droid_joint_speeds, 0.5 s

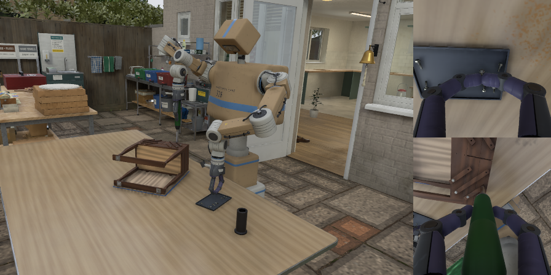R joints 123 12 -107 114 -69 25 -33, 322 -121 300, 0 -2 -100, -70 -71 1, 23, tips 0 -19 145, 0 20 146. L joints 62 34 -91 96 -75 -25 173, 328 241 21, 0 0 -100, -91 -41 0, 0, tips 0 7 129, 0 -7 130. Torso joints 552. Base. Camera 1124 1257 654, -56 -78 -28, -82 57 4

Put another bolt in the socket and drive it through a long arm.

[0.03, 0.01, 0.02, 0.00, -0.01, 0.04, -0.02, 0.94, 0.000, 0.000, 0.000, 0.000, 0.000, 0.000, -0.06, 0.07, 0.20, 0.10, -0.12, -0.01, -0.05, 1.00, 0.000, 0.000, 0.000, 0.000, 0.000, -0.002, 0.001, 0.000, 0.000, 0.000]
